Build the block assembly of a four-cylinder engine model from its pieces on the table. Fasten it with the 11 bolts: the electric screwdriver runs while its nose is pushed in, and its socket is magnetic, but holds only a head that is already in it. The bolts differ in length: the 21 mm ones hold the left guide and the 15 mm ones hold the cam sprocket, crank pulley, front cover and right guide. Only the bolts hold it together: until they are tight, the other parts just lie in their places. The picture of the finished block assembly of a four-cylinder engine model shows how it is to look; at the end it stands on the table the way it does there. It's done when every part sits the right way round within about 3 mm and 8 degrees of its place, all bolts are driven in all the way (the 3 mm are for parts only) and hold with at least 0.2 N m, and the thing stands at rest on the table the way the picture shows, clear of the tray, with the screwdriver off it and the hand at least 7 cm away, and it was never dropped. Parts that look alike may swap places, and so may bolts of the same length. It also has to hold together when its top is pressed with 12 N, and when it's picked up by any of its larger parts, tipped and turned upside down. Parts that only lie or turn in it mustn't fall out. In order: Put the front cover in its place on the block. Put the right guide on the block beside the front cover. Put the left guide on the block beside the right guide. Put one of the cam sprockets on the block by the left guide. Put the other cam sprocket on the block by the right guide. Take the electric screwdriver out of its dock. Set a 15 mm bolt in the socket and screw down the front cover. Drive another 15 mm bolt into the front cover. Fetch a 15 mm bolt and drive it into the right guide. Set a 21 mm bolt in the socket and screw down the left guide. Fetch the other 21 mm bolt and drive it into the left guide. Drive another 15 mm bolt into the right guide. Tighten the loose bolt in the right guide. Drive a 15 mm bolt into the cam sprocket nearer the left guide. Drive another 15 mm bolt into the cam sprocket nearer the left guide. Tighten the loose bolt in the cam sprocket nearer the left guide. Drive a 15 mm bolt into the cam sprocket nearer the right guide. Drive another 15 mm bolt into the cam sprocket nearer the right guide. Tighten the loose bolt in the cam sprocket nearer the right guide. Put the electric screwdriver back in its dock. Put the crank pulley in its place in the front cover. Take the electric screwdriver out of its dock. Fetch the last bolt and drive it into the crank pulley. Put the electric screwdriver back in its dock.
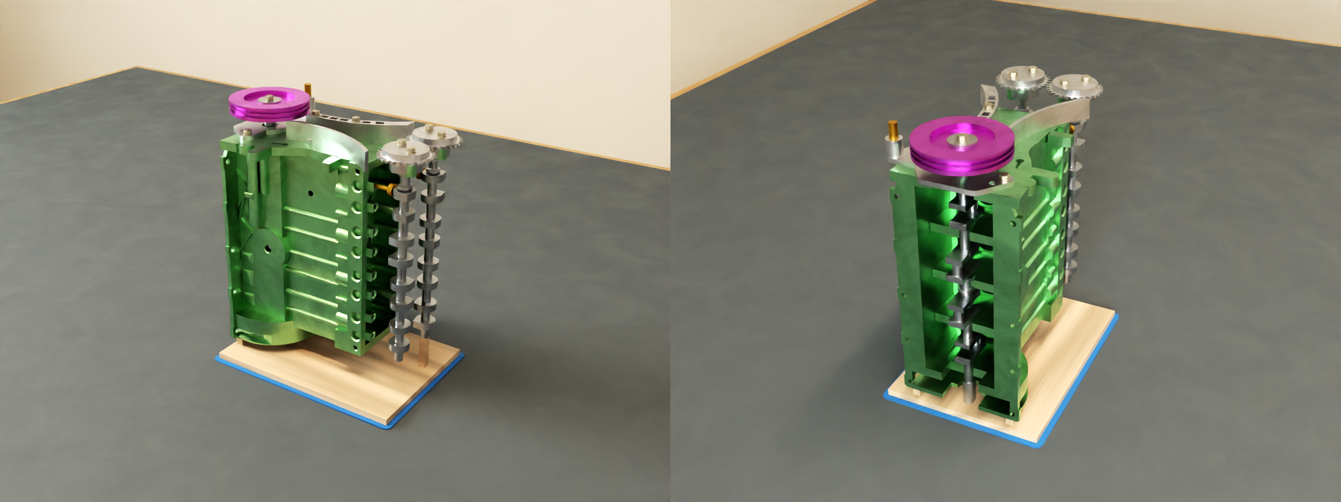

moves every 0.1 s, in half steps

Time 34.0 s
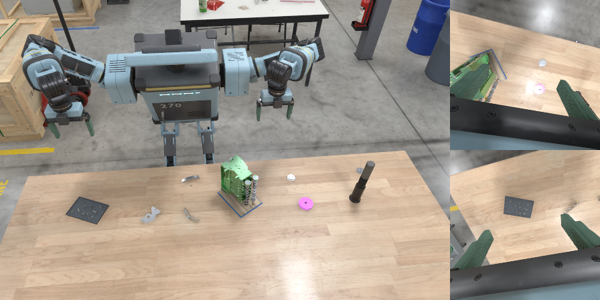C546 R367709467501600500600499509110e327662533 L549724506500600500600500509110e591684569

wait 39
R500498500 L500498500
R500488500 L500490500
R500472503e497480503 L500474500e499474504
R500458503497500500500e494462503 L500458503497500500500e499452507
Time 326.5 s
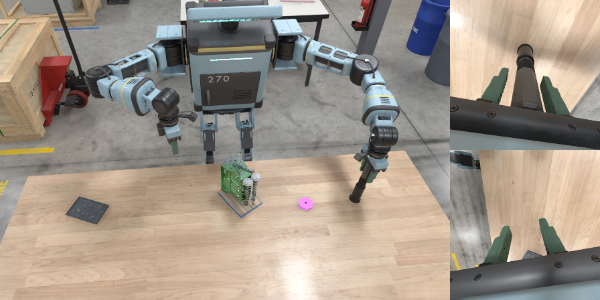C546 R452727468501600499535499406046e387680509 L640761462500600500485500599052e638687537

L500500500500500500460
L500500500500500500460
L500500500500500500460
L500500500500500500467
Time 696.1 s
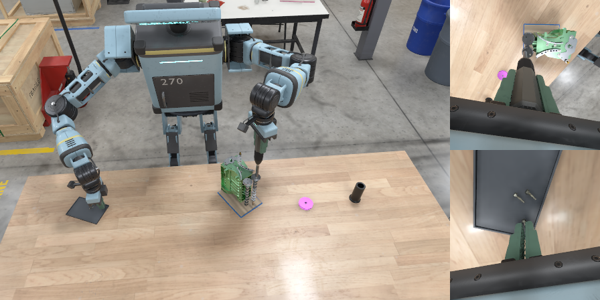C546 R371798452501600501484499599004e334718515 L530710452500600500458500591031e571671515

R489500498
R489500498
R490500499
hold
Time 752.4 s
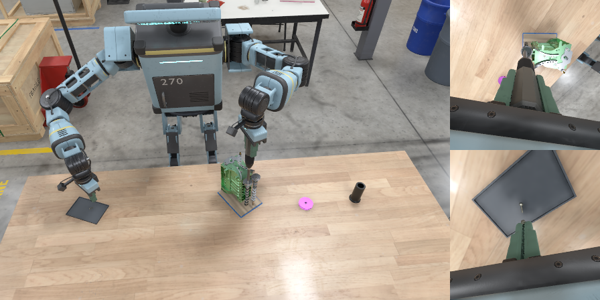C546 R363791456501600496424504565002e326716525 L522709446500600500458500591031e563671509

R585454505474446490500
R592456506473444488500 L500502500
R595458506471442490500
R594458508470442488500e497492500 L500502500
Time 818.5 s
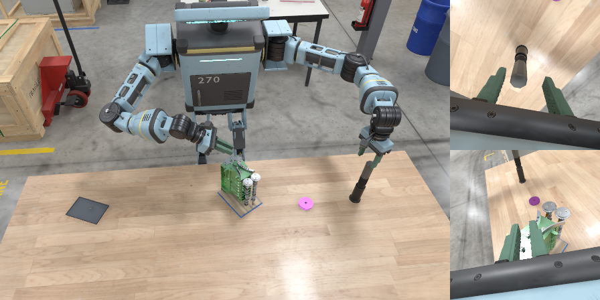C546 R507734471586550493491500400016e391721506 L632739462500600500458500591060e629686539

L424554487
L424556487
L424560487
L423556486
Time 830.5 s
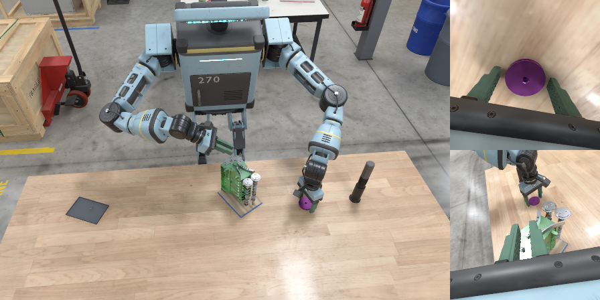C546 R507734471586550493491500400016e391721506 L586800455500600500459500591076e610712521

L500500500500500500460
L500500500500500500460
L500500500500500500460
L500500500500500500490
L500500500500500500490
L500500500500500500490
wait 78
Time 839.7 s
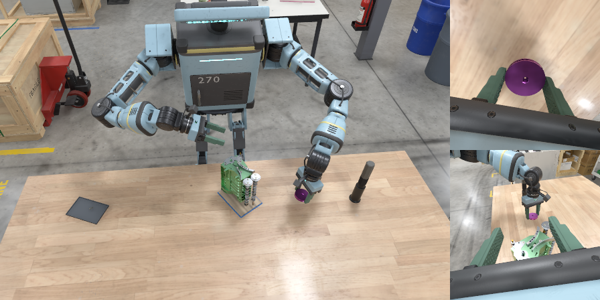C546 R499716475595531491497479402074e382720513 L578785458485599502459492591059e614707524

R465434520475490477500 L426430521509496544500
R475450515482492481500 L423428521509496546500
R485466510488494489500 L420426522510496548500e513494512
R493482505494498495500 L420426522512494546500
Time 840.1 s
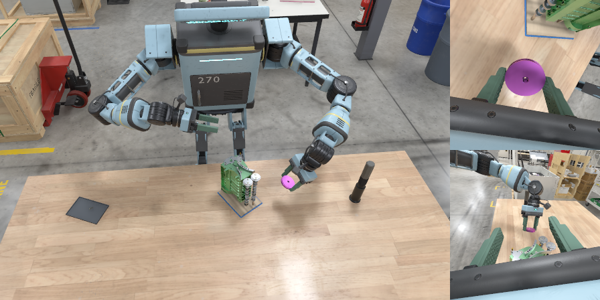C546 R494707478598519493499468405074e377721518 L561769462453588508462472588059e618705527

L417424522510494548500
L419424523510494548500
L422424520510496548500
L421424517510496548500
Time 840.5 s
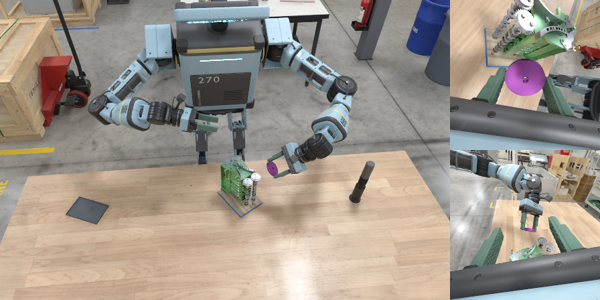C546 R494707478598518492499467405074e376721518 L544753467426566511471454584059e619707529

L419422517510494548500
L422420520509494546500
L426420521509496546500
L427422523510496548500e493526505
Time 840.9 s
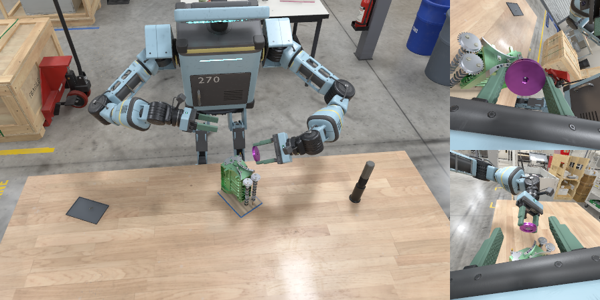C546 R494707478598518492499467405074e376721518 L529738471409540512485442580059e619712530

L429424521509494546500
L429420518509494546500
L430420517509496546500
L434426515509496544500
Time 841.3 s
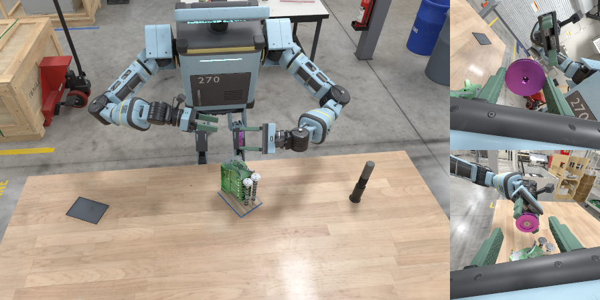C546 R494707478598518492499468405074e376721518 L512718475401502510506434575059e615719531

L440434515509496541500
L457450512507496531500
L471468508504496520500
L485482505502498510500
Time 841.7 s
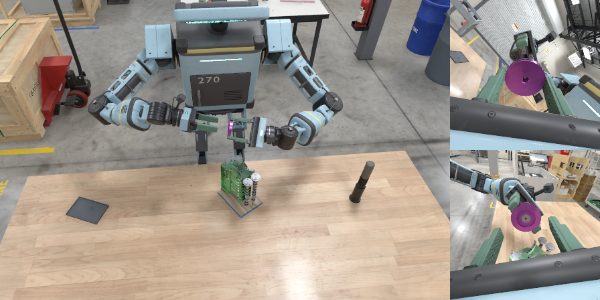C546 R494707478598518492499468405074e376721518 L503709477402483507517433572059e610727530

hold
hold
hold
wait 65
R503500500
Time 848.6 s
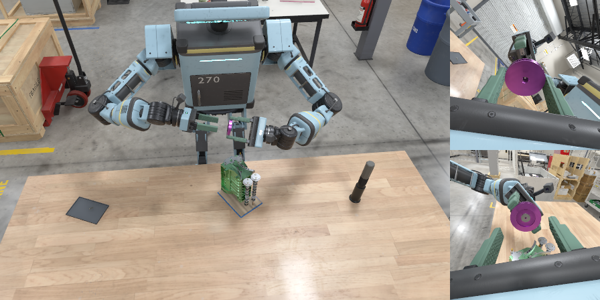C546 R494707478598518492499468405074e376721518 L503709477402482507517433572059e609728530

R510502498
R522504496
R532506494500498497500
R535508497
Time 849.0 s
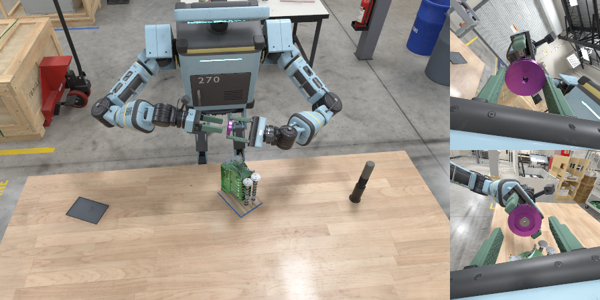C546 R499708477598517493499468405074e380722516 L503709477402482507517433572059e609728530

R532508497
R527504498
R518504498
R510502498
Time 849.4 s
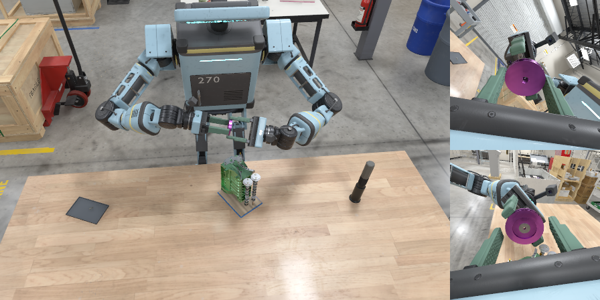C546 R504709477598517493499468405074e384724513 L503709477402482507517433572059e609728530

hold
hold
R500500500
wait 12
R501502501
hold
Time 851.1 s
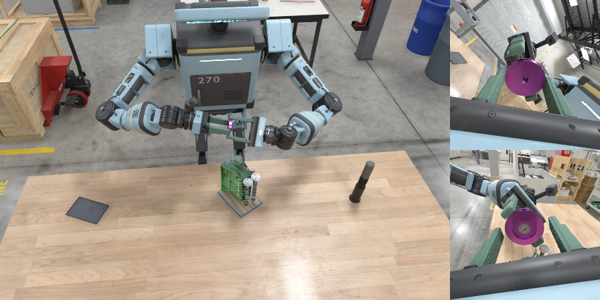C546 R505709477598517493499468405074e385724512 L503709477402482507517433572059e609728530

R503502503
R503500503
hold
hold
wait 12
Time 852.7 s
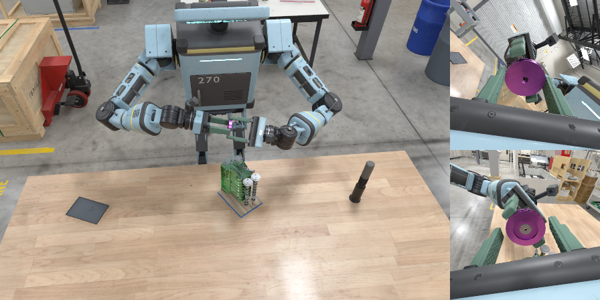C546 R505709477598517493499468405074e385724512 L503709477402482507517433572059e609728530

R500500500500500500460
R500500500500500500460
R500500500500500500460
R501502501500500500490
R501502501500500500490
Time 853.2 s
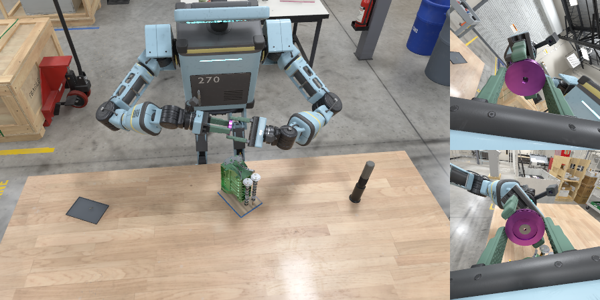C546 R505709477598517493499467405060e385724512 L503709477402482507517433572059e609728530

R501500501500500500490
hold
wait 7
L499500499500500500514
L499500499500500500511
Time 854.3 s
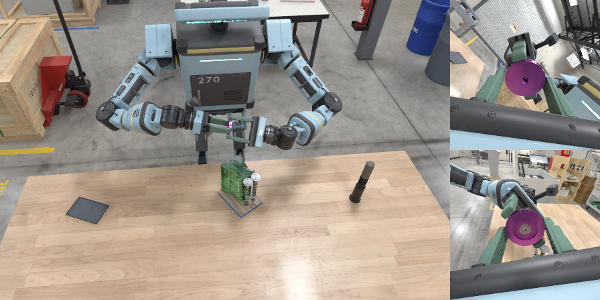C546 R505709477598517493499467405060e385724512 L503709477402482507517433572069e609728530

L500500500
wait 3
R499500499
hold
hold
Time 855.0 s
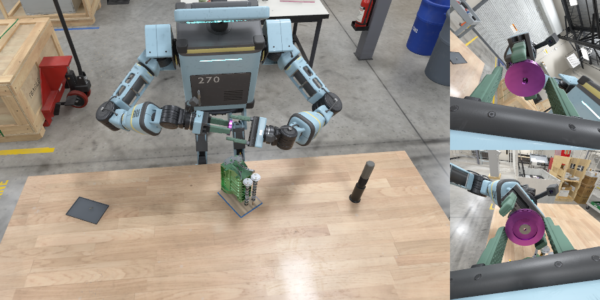C546 R505709477598517493499467405060e385724512 L503709477402482507517433572070e609728530

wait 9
L503502500
L510502501
L523504499
L537508496
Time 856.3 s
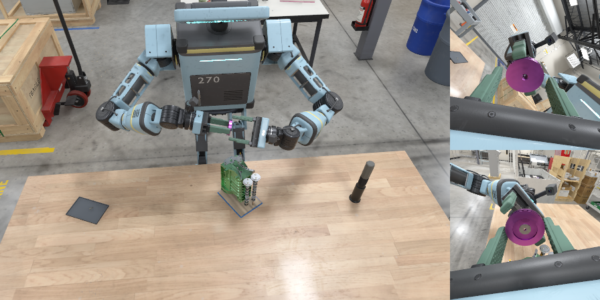C546 R505709477598517493499467405060e385724512 L507709477402482507517433572070e610728531

L552512494498500496482
R501502499500500503500 L568514492497502489500e536470517
R503510500501498514500 L579516491496502480500
R504522498501498525500 L586520490495504470500
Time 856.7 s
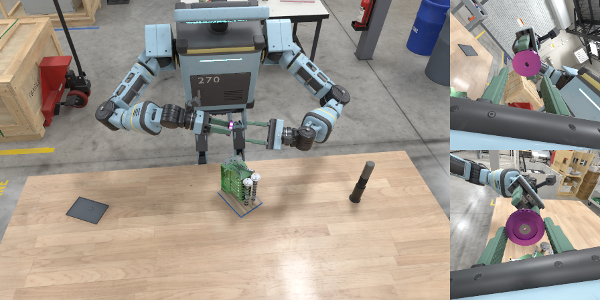C546 R505711477597524494502468405060e385723511 L522713475401493508511433574052e617722535

R506532500500496541500 L592524489493504463500
R507542501501496555500 L594524489491504462500
R507548501501496566500e544426440 L599522490493504461500
R504550498501496572500 L600524492493504458500
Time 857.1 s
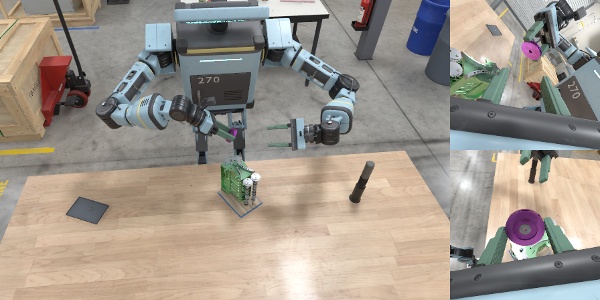C546 R507720477579562497518473405060e391711501 L543718473403522510494437577052e625711539

R500548497500496574500 L597524492491504459500
R499548499500494574500 L600522489491506459500
R499546499500494571500 L599522488493506461500
R499542499500496571500 L601520488493504458500
